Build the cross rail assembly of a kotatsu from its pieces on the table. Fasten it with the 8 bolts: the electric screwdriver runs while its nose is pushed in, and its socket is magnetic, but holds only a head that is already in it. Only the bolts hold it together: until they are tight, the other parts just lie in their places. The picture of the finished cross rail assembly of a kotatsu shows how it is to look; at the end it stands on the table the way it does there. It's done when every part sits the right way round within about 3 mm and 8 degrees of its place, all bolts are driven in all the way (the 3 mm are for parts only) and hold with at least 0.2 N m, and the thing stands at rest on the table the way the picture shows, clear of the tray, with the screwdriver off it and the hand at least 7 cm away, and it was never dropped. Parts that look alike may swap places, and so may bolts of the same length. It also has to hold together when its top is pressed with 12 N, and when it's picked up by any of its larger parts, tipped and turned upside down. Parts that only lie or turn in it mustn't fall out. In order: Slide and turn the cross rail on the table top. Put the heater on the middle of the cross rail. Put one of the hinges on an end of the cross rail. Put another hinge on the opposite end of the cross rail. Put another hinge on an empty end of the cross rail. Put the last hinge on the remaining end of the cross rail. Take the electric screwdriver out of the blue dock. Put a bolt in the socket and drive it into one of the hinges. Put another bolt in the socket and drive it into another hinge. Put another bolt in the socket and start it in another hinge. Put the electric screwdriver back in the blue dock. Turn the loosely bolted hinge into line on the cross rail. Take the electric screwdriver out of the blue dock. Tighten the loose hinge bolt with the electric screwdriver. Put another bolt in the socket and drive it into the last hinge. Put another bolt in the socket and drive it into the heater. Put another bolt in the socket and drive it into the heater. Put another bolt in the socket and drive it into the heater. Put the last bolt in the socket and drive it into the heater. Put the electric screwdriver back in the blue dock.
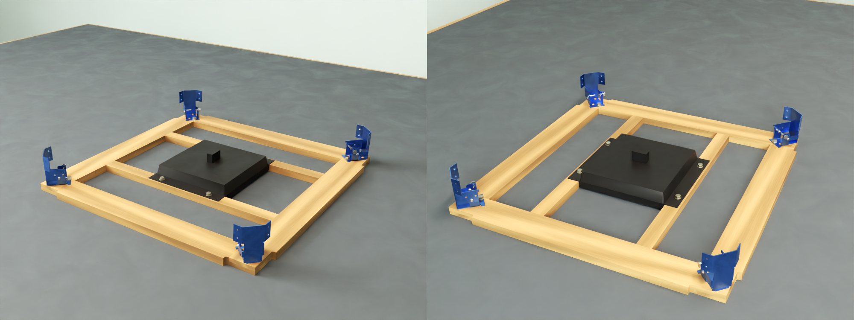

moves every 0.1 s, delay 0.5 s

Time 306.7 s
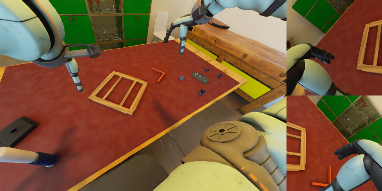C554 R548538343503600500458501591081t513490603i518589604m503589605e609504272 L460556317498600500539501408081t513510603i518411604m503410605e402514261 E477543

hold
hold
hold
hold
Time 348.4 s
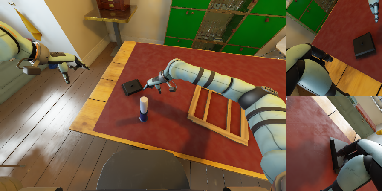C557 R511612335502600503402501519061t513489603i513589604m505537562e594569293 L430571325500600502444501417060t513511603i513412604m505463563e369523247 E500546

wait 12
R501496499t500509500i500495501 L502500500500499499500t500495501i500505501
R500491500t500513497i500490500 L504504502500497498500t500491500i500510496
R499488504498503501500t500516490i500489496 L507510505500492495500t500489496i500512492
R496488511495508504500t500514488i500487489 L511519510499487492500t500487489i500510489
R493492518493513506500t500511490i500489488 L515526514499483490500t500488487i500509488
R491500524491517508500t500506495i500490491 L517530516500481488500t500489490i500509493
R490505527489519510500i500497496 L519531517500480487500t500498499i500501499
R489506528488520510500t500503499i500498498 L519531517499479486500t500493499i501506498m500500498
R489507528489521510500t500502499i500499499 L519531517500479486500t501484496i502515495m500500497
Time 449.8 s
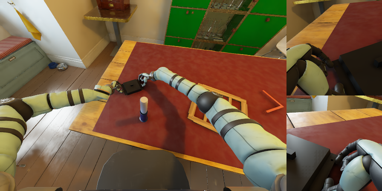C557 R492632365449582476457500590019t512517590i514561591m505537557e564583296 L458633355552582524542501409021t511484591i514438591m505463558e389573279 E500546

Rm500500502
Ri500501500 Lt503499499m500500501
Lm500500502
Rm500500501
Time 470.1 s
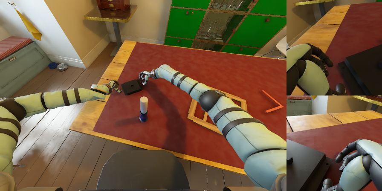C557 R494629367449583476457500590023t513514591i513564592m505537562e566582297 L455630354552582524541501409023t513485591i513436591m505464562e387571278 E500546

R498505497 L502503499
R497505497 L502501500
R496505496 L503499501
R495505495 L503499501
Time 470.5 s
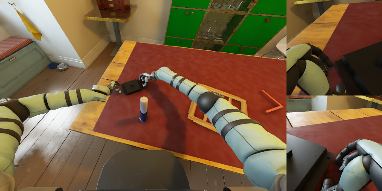C557 R494633366449582476458500591023t513514591i513564591m505537562e564584296 L457633355553582524540501408023t513485591i513436591m505464562e388573279 E500546

R493505495 L503499501
R493505495 L503499501t501500500
R494504496t500500501 L503499502
R495503496i499501502 L503498502
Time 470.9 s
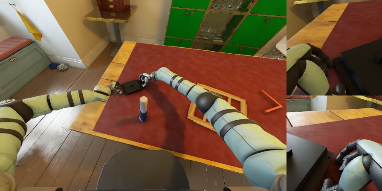C557 R494633367449582476458499591024t514514590i513564591m505537562e563584297 L457634356552582524540501408023t513485591i514436591m505464562e389574280 E500546

R495502496t501502501i500499501 L504496501t502498501i500502501
R496501497i500498500 L504495501t501498500i500502500m500500499
R496500497t501501500m500500498 L504495501t502498500m500500498
R496499497i500498500m500500497 L504494501i500502500m500500497
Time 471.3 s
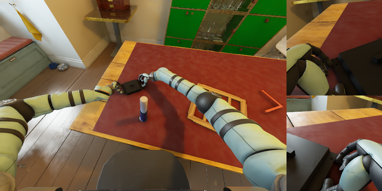C557 R493633367449583476458500591023t513515590i514563590m505537562e563584297 L458634356553582524540501409023t512485590i513436591m505464562e390574280 E500546

R496498497t501502500 Lt502498500i500502500
R496497497m500500497 L503494501m500500498
R496496496i500498500 L503492500m500500498
R497494496 L504491500t502497500i500502500
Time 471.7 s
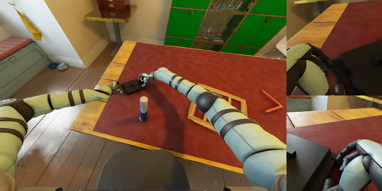C557 R493633366449583476457500591022t512515590i514563591m505537562e563584297 L458634356552582524541501409022t511485590i514437591m505464561e390574280 E500546

R497492496 L504491500
R497492496t502501500 L504490499
R497491496t502501500 L503490499t503497499i500503499
R497490496m500500501 L502490499
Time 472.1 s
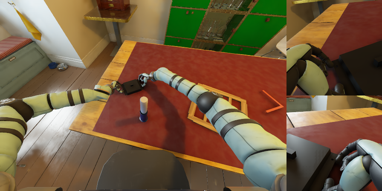C557 R492633365449583476458500591020t512517590i514562591m505537558e564583296 L458633355552582524541500409021t511484591i514438591m505463559e389573279 E500546

Ri500500501 Lt503498499i500502500
Rm500500502 L503494499
Lm500500501
Rm500500502
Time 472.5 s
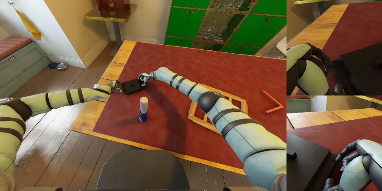C557 R493631365449583476458500591019t511517591i514561590m505537557e566583296 L458631355552582524541500409021t510484591i514438591m505463558e389572279 E500546

Li500501500
Lm500500501
Rt503500500i500501501m500500501
hold
hold
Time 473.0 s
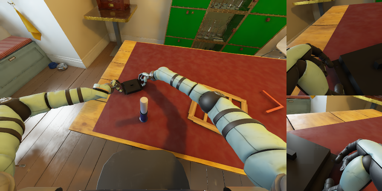C557 R492631365449583477458500591019t511517591i514561591m505537561e566583296 L458630355552582524541501409021t510484591i514438591m505464559e389572279 E500546

hold
R498493497
hold
hold
hold
hold
hold
hold
hold
Rm500500501
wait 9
R498496496 L503497499e505499505
R498502496 L504503499
R498505496 L504505499
R498504497 L503502498
R499505497 L502501499t503499500
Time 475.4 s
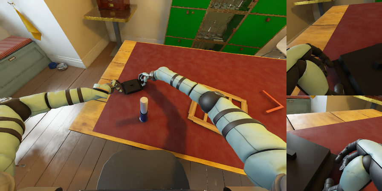C557 R492631365449583477458500591019t511517591i514561591m505537562e566583296 L458631355552582524541501409021t510484591i514438591m505464559e389572279 E500546

R499503498t501499500i500501501 L501500500t502500500i500502500m500500501
R500502500t500497500i500502500 L500499500t502502500i500499500m500500503
R501502501 L499499499t502503500
R502501500t499497501i499503501 L498499499
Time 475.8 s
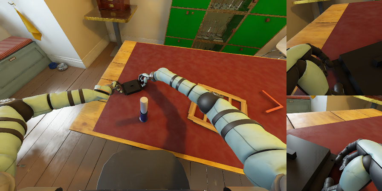C557 R493633366448582477458500591019t513517590i514561591m505537562e564584296 L458634356552582524541501409020t511483590i513436592m505464559e389574280 E500546

R503501500i499504501 L497498499
R504501500i498505502 L498497498
R505501500t497498501 L498497498
R506499501i498505502 L497497498
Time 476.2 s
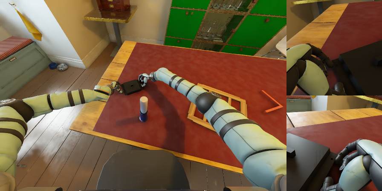C557 R493633366449582476457500590020t515516589i514561590m505537562e563584297 L457634356553582524540501409021t513484590i514437591m505464561e389574280 E500546

R507496501i498505502 L497494498
R507491501t497499501i498505502 L496489498
R507482500t499500500 L496481497e494486501
R506474499t501501500i500499500e513486505 L497474497
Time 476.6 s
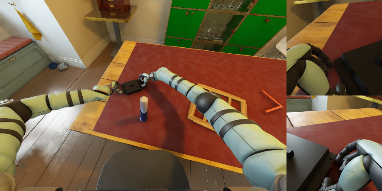C557 R493633367449582476457500590022t515515590i514562590m505537562e563584297 L456634356553582524540501408023t514486590i513436591m505464562e388573279 E500546

R506470499i500497499 L497470497
R506471500i501497499 L497472498
R503479500 L498480498
R502487500 L499488498
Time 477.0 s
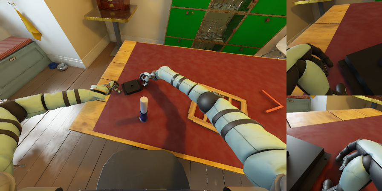C557 R496628367449583476458500591026t512514591i513568593m505537562e566582297 L454628354552582524540501409023t514486590i513436591m505464562e386569277 E500546

L499494499
hold
L501498499
hold
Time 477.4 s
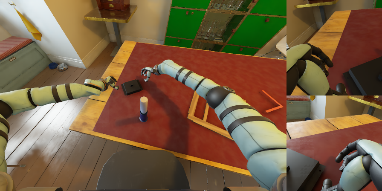C557 R498619368449583476458500591024t513514591i513565592m505537562e571576299 L453619354552582524540501409023t514486590i513436591m505464562e383563277 E500546

hold
hold
hold
hold
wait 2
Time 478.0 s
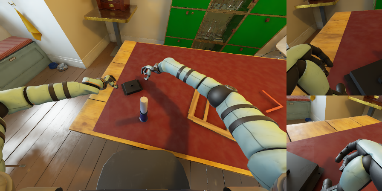C557 R498618368449583476458500591024t513515591i514565592m505537562e572576299 L452618354553582524540501408023t514486590i513436591m505464562e382562277 E500546

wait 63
R500496498 L500496499
R500491498 L500492499
R500489498 L500490499
R497492497 L501494499
R495499496500501500500 L502502499501501501500
R495511496 L502513500e505507504
R495520496 L503522501500501500500
R496523497 L504525501
R496522497 L504523500
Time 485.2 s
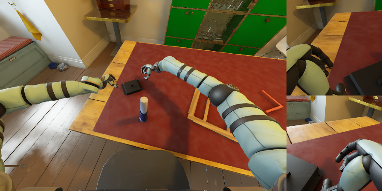C557 R498615368449583476458500591024t513515591i514565592m505537562e573574300 L452615354553582524540501408023t514486590i514436591m505464562e382560277 E500546

R497517497 L503518499
R498509497 L502511499
R499503498 L501504499
R500500498
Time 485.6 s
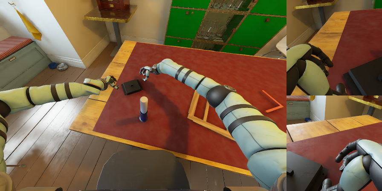C557 R495621367449583476458500591024t513515591i514565592m505537562e569578298 L453623354552582523539501408023t514486590i513436591m505464562e384565278 E500546

hold
hold
hold
hold
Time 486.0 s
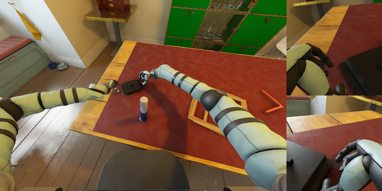C557 R494628366449583476458500591024t513515591i514565592m505537562e566581297 L454630354552582523539501408023t514486590i513436591m505464562e386570278 E500546

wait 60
R501500498 L502500499
R502506498500501500500 L504502500
R502509498 L505504501
R500508498 L504505501
R498506497 L503505500
R498504497 L503505499
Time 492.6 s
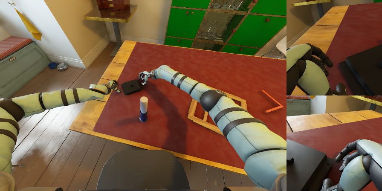C557 R494629366449583477458500591024t513515591i514565592m505537562e566582297 L454630354552582523539501408023t514486590i514436591m505464562e386570278 E500546

R498505497t500499500i500499500 L503504500
R497505497t500501500i500497500m500500499 L503501501
R496504496m500500498 L503500501
R495504496m500500497 L503499501
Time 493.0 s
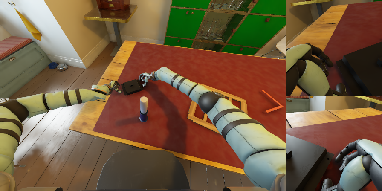C557 R494633366448582477459500591023t514515591i514564591m505537562e565583296 L456633355553582523539501408023t514486590i514436591m505464562e388573278 E500546

R495504496 L504499501
R495504496i500500501m500500498 L504499502
R496503497 L504499502t501500501i500499501
R496502497t500499501i500502501 L505498502
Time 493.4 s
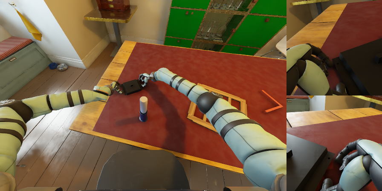C557 R493633367448582477459500591023t514514590i514564591m505537561e563584297 L457634356552582523539502408023t514486590i514436591m505464562e389574280 E500546

R496501497t500500501i500499501m500500501 L505496502i500500501
R496500498t501501501i500498500 L505496501t501498500i500502500m500500499
R496499498t501501501m501500500 L505495501t502498500m500500498
R497498497 L505494501i500502500m500500497e503495505
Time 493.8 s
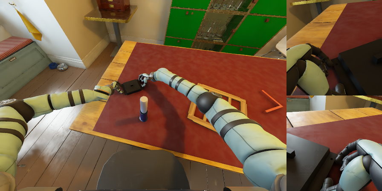C557 R493633366449583477459500591021t513516589i514562590m505537559e563584297 L458634356552582523539501408023t512486590i513436591m505464562e390574280 E500546

R497497497t501502500m500500499 Lt502498500i500502500
R497496497 L505494501m500500498
R497495497 L505492500m500500498
R496493497i500501501 L505491500
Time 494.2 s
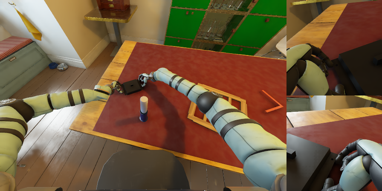C557 R493633366449583477459500591020t513516590i514561591m505537559e564583297 L458634356552582524539501408023t511485590i513436591m505464562e389574280 E500546

R496492496m500500501 L505490499t503498500i501503500
R496491496t502499500 L504490499
R497489496m500500502 L504489499
hold
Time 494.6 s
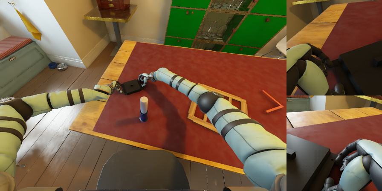C557 R493632365449583477460500591018t512518590i514560590m505537558e565583296 L458633356552582523540501408022t511484590i513437591m505463559e389572280 E500546

Lt503497499
Rm500500501
hold
Rm500500501
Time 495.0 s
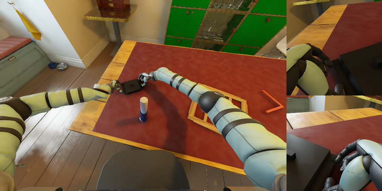C557 R492631365448583477460500592018t511518590i514560590m505537559e566582296 L458631355552582524540501408022t510485591i514437591m505463558e389571279 E500546

hold
hold
hold
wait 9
L504494499
